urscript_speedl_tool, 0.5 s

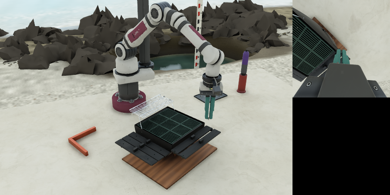R 226 641 1040, 0 100 1, 100 0 -7, 5. Camera 773, -1 47 88, 100 3 0

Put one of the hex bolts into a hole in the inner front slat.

speedl(in_tool([-0.023, 0.002, 0.037, 0.01, -0.01, -0.25]), a=5)
rq_move(241)
